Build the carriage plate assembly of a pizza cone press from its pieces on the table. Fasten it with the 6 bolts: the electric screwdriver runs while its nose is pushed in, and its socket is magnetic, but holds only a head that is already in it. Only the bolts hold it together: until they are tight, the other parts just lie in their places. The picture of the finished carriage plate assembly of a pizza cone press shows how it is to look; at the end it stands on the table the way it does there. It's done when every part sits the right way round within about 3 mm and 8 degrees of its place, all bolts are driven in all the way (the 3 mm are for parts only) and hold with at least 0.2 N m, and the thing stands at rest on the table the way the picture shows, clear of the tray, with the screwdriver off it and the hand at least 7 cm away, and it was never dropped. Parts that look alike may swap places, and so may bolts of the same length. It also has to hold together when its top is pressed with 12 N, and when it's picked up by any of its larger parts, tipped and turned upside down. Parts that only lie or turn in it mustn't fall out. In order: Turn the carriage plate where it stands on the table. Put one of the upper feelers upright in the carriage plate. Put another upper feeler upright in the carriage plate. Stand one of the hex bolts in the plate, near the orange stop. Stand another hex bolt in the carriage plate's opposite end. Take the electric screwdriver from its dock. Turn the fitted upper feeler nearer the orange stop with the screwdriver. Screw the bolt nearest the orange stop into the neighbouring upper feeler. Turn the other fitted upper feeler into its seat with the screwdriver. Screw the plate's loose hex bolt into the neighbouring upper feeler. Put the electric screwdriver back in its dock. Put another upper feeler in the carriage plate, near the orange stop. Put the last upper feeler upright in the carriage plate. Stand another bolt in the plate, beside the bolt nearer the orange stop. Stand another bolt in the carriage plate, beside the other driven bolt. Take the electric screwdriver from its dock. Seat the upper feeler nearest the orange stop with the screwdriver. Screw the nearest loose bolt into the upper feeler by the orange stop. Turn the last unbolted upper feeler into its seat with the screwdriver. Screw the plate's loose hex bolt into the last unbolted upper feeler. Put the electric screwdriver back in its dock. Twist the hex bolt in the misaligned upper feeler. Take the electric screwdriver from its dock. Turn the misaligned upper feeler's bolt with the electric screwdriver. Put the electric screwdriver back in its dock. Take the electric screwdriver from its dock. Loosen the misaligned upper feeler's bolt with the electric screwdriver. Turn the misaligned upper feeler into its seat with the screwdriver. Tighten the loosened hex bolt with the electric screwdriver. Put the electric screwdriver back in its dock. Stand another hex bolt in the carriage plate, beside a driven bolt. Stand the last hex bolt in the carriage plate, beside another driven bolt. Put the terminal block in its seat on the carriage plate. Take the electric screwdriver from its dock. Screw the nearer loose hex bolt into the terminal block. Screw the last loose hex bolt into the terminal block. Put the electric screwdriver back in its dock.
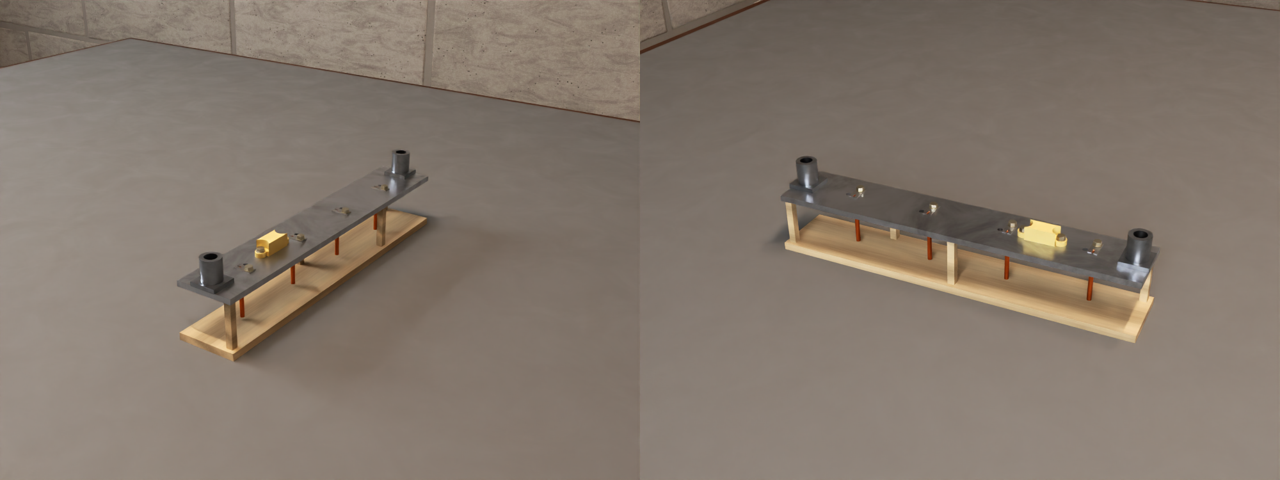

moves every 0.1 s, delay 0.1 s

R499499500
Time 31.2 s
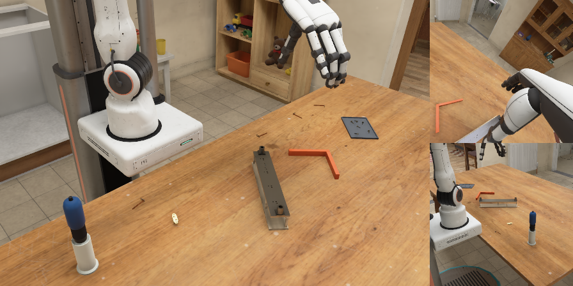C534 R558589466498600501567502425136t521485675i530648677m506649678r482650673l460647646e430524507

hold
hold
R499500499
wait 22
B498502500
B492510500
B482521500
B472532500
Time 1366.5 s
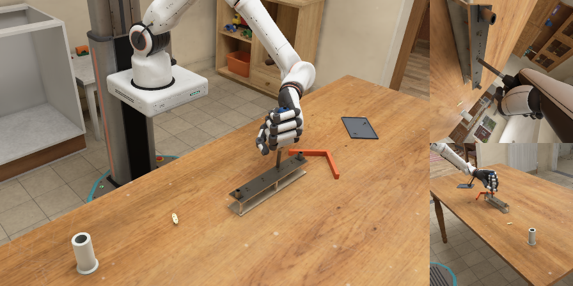C534 R527638458412518455547516413000t549592645i529559590m508555592r486551585l469549580e495551559

R497498508500515500500m500510494
R498497508500514499500r498511492
R499497508500514499500
R499497507500514500500
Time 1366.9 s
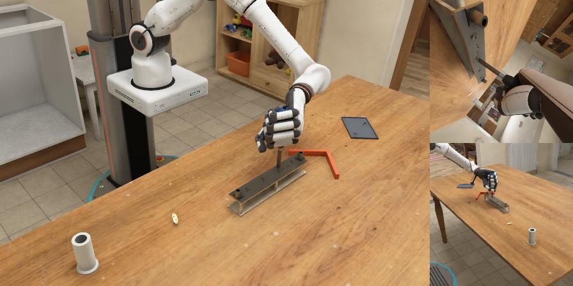C534 R525638462406518472530516406000t549592645i529559590m508555592r486551585l469549580e500557557

R499497506499513500500
R498497505499511500500
R498497503499507500500
R499498500500504500500
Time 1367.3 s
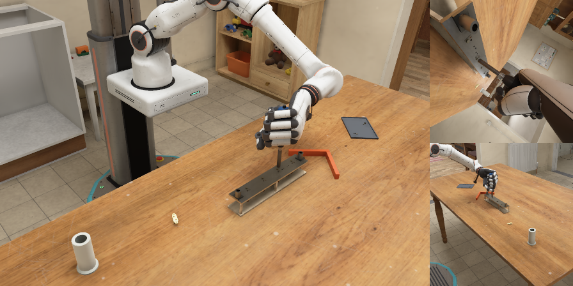C534 R525638466402518490513516402000t549592645i529559590m508555592r486551585l469549580e504564554

hold
hold
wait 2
Rm499510493r499511493l500507493
hold
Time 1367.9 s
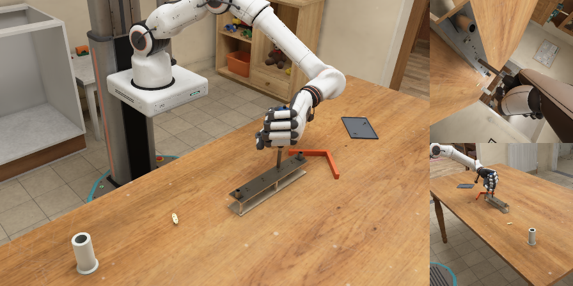C534 R525638466402517494509516402000t549592645i529559590m508555592r486551585l469549580e505566553

hold
hold
hold
hold
hold
hold
Rm500509493
Rl500506492
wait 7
R499500501499500499500
R498501501499500500500l499506492
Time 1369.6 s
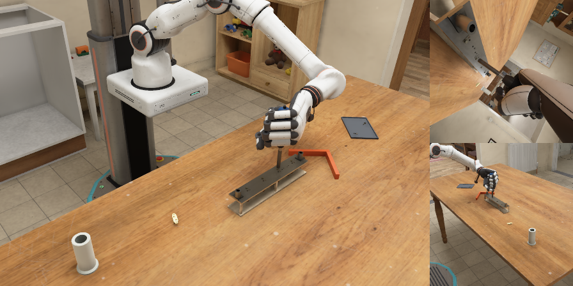C534 R525638466402517494509516402000t549592645i529559590m508555592r486551585l469549581e505566553

hold
R499499501
hold
hold
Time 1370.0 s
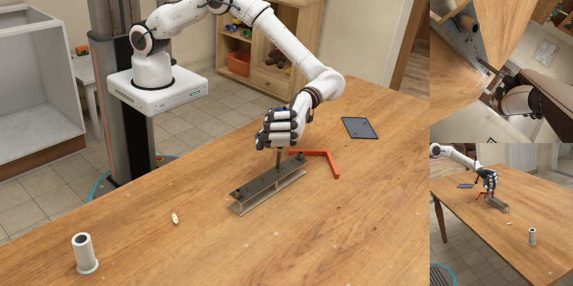C534 R524638467402516493509515402000t549592645i529559590m508555592r486551585l469549581e505567553

hold
R499499499r498510492l500506492
hold
R499498499
hold
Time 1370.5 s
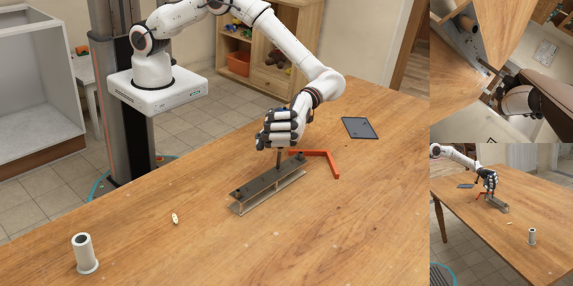C534 R525638466402516494509515402000t549592645i529559590m508555592r486551585l469549581e506567553

hold
hold
Ri501507492l500507492
hold
R499499501m500510494r499511493
hold
Ri500507493
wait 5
R498500500500501499500
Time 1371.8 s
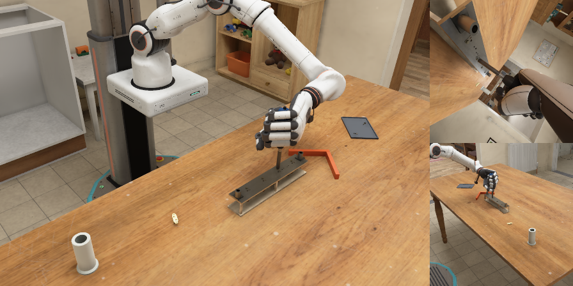C534 R525638466402516493509515402000t549592645i529559590m508555592r486551585l469549581e506567553

hold
R499500500
R499500501
hold
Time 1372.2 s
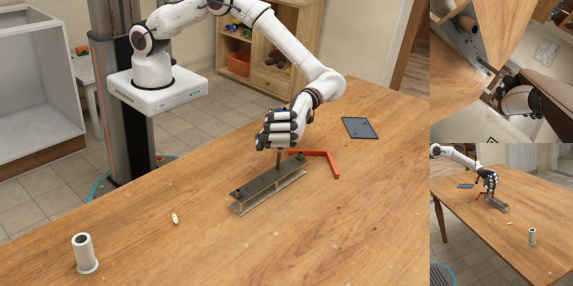C534 R524639466401516494508515402000t549592645i529559590m508555592r486551585l469549581e506568553

R499500500
R499500500
Rm499509493
hold
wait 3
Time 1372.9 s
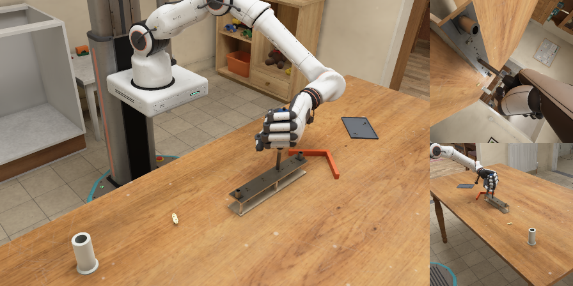C534 R524639467402517494508515402000t549592645i529559590m507555592r486551585l469549581e506567553

hold
Rm500510493l500506492
hold
R499499500500499500500
hold
R500499500
Ri501507493
R499499501
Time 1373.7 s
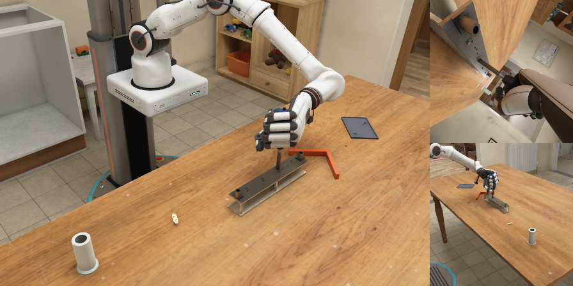C534 R524639466402517494509515402000t549592645i529559590m508555592r486551585l469549581e506567553

hold
R498499501
hold
R498499500
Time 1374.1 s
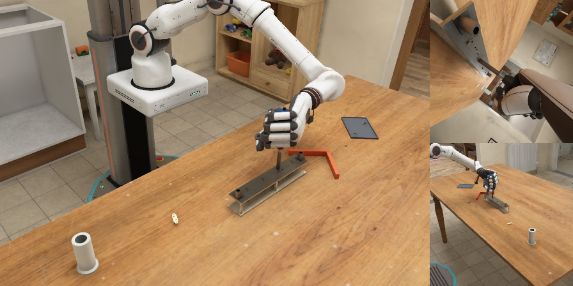C534 R525639467402517494509515402000t549592645i529559590m508555592r486551585l469549581e506567553

hold
R498499499500500499500
hold
Rm500510494
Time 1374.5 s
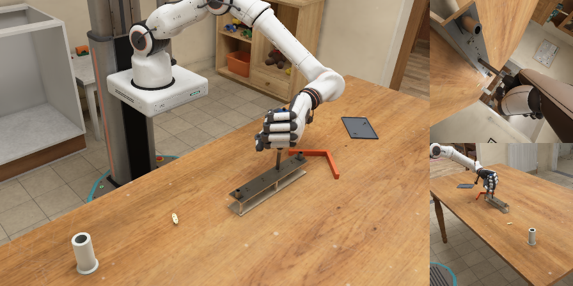C534 R524639467402517493509516402000t549592645i529559590m508555592r486551585l469549581e505567553

R499499499
R499500499
R499500500
hold
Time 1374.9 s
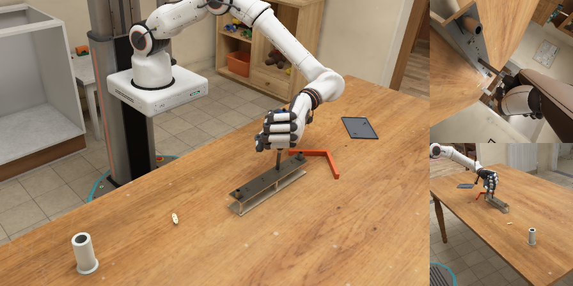C534 R524640466402517493510516402000t549592645i529559590m508555592r486551585l469549581e505567553

R499500501
hold
Ri500507493l499506492
hold
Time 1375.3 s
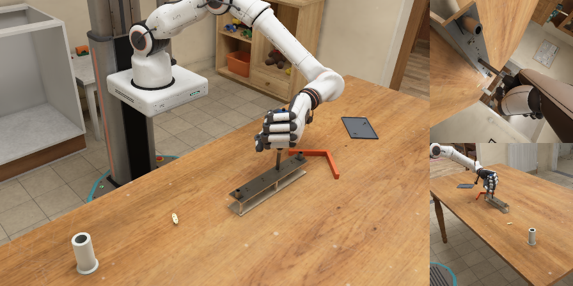C534 R524640467402517493509516402000t549592645i529559590m508555592r486551585l469549581e505567553

hold
hold
hold
Rl500507492
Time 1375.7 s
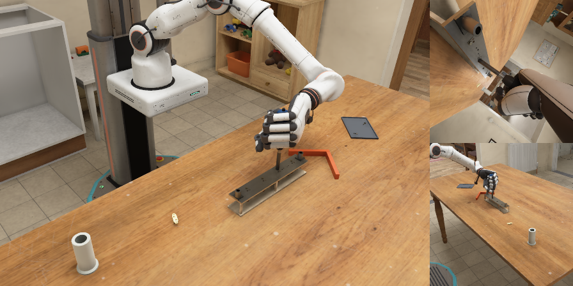C534 R524640467402517493509516402000t549592645i529559590m508555592r486551585l469549581e505567553

hold
hold
hold
hold
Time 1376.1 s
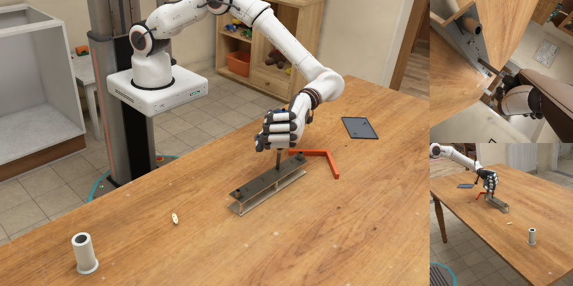C534 R524640467402517493509516402000t549592645i529559590m508555592r486551585l469549581e505567553

Rm499509493
hold
hold
hold
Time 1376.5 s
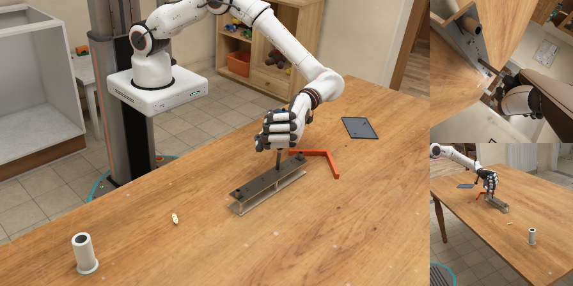C534 R524640467402517493509516402000t549592645i529559590m507555592r486551585l469549581e505567553

hold
hold
hold
Rm500510493
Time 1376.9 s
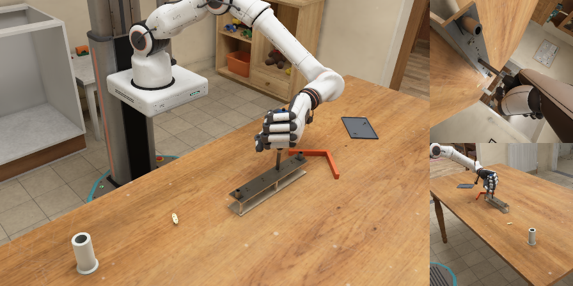C534 R524640467402517493509515402000t549592645i529559590m507555592r486551585l469549581e505567553

hold
hold
hold
hold
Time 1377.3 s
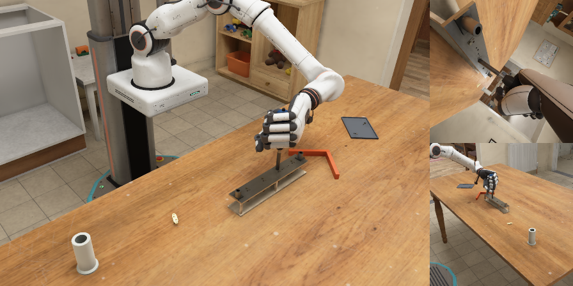C534 R524640467402517493509515402000t549592645i529559590m508555592r486551585l469549581e505567553

Ri501507493
hold
hold
hold
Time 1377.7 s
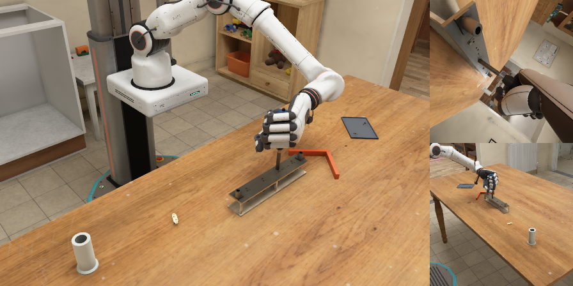C534 R524640467402517493509516402000t549592645i529559590m508555592r486551585l469549581e505567553

hold
hold
hold
hold
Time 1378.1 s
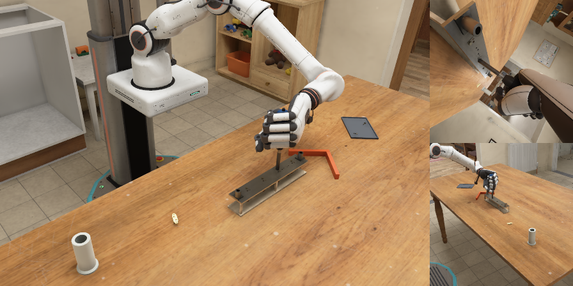C534 R524640467402517493509516402000t549592645i529559590m508555592r486551585l469549581e505567553

R500500498500498500500
R500499494500491500500
R500498491500485500500m500510494
R500498490499483500500
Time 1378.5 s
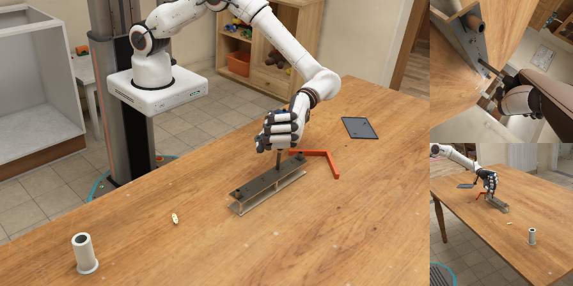C534 R525640464403517484518516403000t549592645i529559590m508555592r486551585l469549580e504565554

R501499490499482500500
R501499490500482499500
R502499490500482499500
R503498490499482499500
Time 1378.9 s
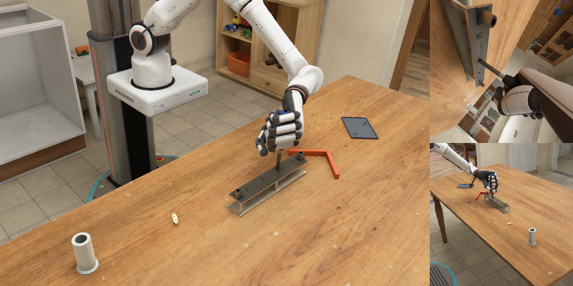C534 R526640459409516462540517410000t549592645i529559590m508555592r486551585l469549581e499555558

R503499491499482499500
R504499491499482499500
R504499491500482498500
R505499491500482498500i500507494
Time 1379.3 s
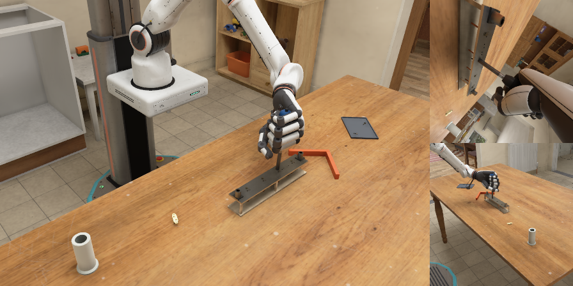C534 R530639454425516436566517427000t549592645i529559590m508555592r486551585l469549581e492548560

R506498492499482499500
R507498493500482499500
R507499492500482499500
R507499493500482498500
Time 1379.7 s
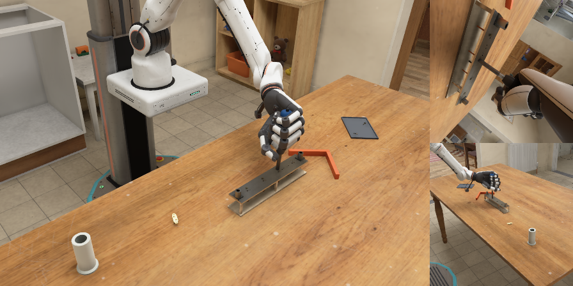C534 R535640450445516418583517448000t549592645i529559590m508555592r486551585l469549581e484542561

R507499494500482498500m500510493
R508498494499482499500
R509498495500482499500r499509493
R509498496500482499500
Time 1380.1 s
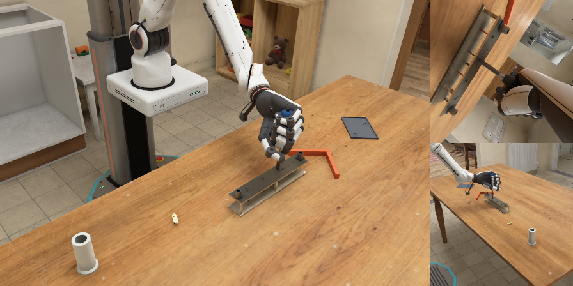C534 R540640447469516406595517472000t549592645i529559590m508555592r486551585l469549581e478539560

R509498496500482498500i501507493r499511492l500506491
R509498497500482498500
R510498497500481499500
R510498498500481499500r499509493
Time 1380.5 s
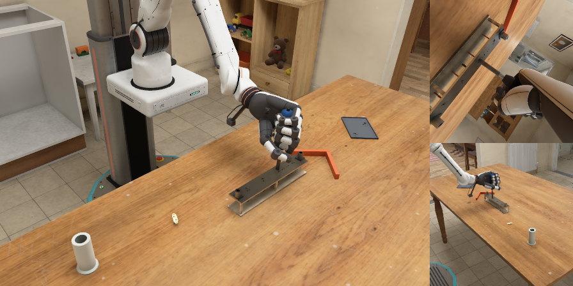C534 R546640446496516401599517499000t549592645i529559590m508555592r487551585l469549580e472537557

R510498499500482498500
R510498500500482498500r498511493l500507492
R511498500500481499500
R511498501500482499500m499510494
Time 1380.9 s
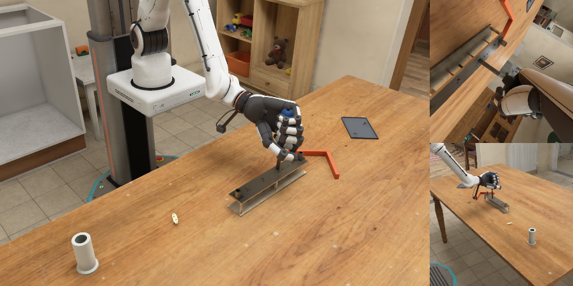C534 R552640447523517404595517526000t549592645i529559590m508555592r486551585l469549580e468538553

R510498502500482499500r499510494
R510498503500481499500
R510498504500481499500
R510498504500481499500
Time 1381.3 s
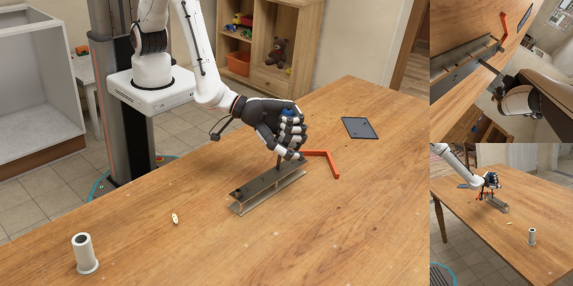C534 R557640449548517414585517550000t549592645i529559590m508555592r486551585l469549580e466541547

R509498505500482499500
R509498506500481499500
R509498507500481499500
R508498507501482499500r498511493
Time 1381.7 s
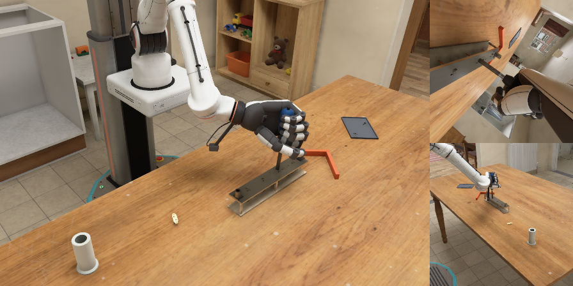C534 R562640453570517430568517572000t549592645i529559590m508555592r486551585l469549580e465545540

R507498508501482499500r498509494
R507498509500482499500
R506499509500482499500
R506499509501482500500l500507493
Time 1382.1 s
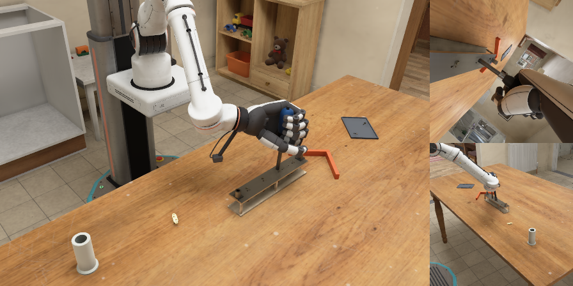C534 R565640458586516452546517587000t549592645i529559590m508555592r486551585l469549580e465552533

R505499509501482500500
R504499510500482499500
R503499511500482499500r499510494
R503499511500481500500
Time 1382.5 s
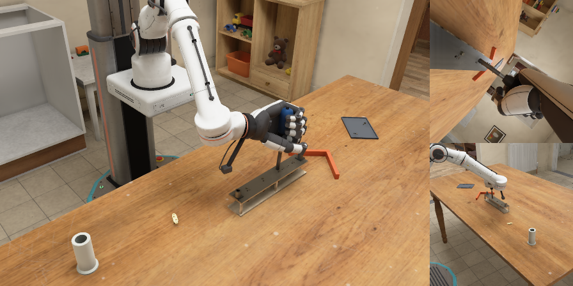C534 R567640463596516477520516597000t549592645i529559590m508555592r486551585l469549581e468562526

R503499511500482500500
R502499510500482499500
R501499509500484499500l499506492
R501499506
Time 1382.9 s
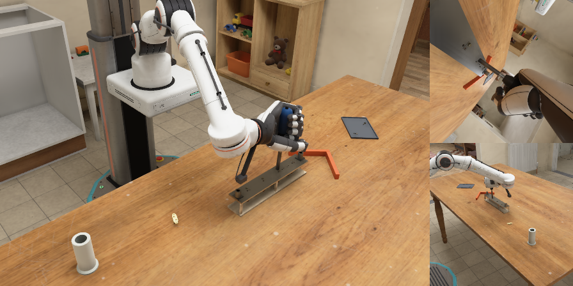C534 R568640469599517505493516598000t549592645i529560590m508556592r486551586l469549581e472574519

R500499502500498499500r499509493
R500498501
Ri500507493
hold
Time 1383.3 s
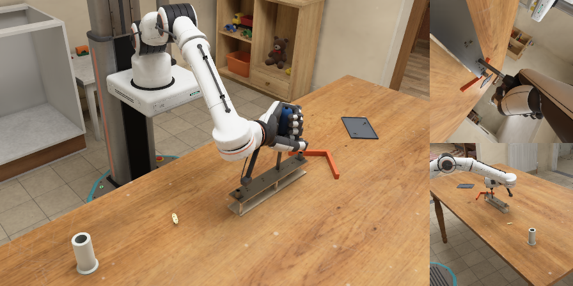C534 R568640470598516509488516598000t549592645i529560590m508556592r486551585l469549581e473578518

R500499501
Rl500507492
Rm500510493
hold
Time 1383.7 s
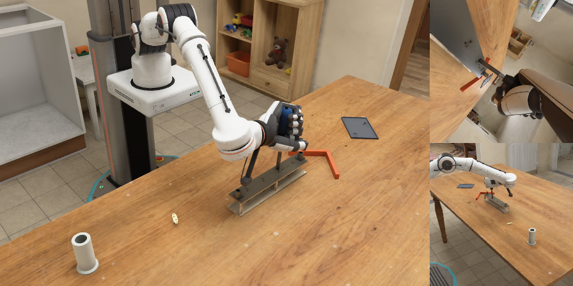C534 R568640470598516509489516598000t549592645i529560590m508556592r486551585l469549581e473578518

R500498501l500506491
R499497501
R498495500i500506494
R498494500500501500500r499511493
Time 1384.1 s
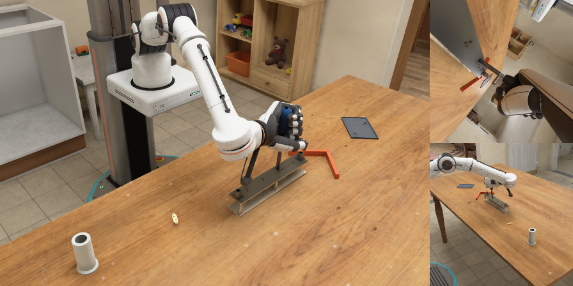C534 R568640470598516509488516598000t549592645i529560590m508555592r486551585l469549580e473578518

R499494498500505501500
R499496495500510501500r499510494
R498497494500513501500l500507492
R497497493500514502500
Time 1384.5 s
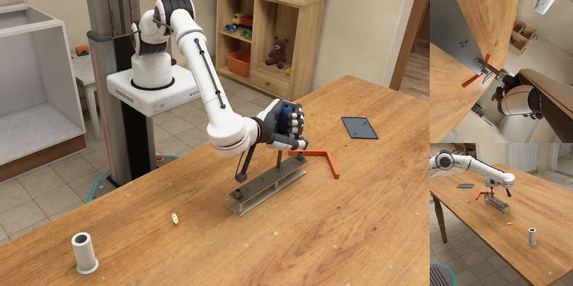C534 R568638468599515499499516599000t549592645i529560590m508555592r487551585l469549580e471574520

R498497493500514502500
R498497493500514502500
R497498493500514502500
R496498493501514502500m499510494
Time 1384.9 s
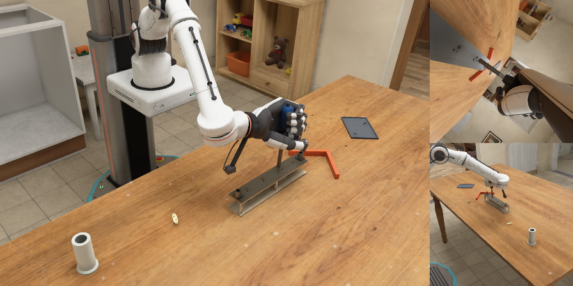C534 R568637463596516478520516597000t549592645i529560590m508555592r487551585l469549580e468564524

R496498494501514502500
R496498494500514501500i501506493r498509494
R495498494500514501500l499507493
R495499494500514501500m500510494
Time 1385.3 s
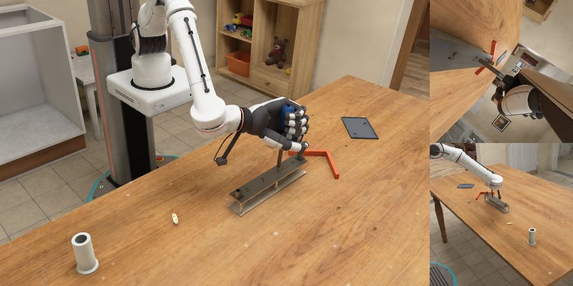C534 R566637459589516458540516590000t549592645i529560590m508556592r486551585l469549580e466556530

R494499495501514501500
R493499496501514501500
R493499496500514501500
R494499496500514501500
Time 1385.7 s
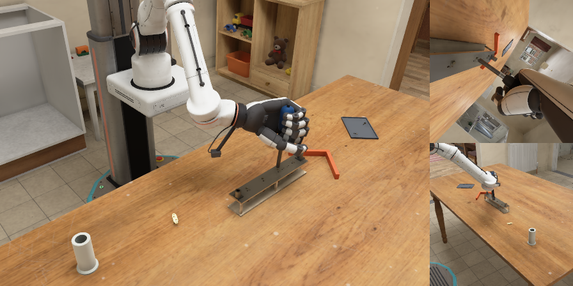C534 R564638455578516440558515580000t549592645i530560590m508556592r486551585l469549581e465549535

R494499496501514501500r499509493
R494498497501513501500
R493498497501513501500
R492498497501514501500
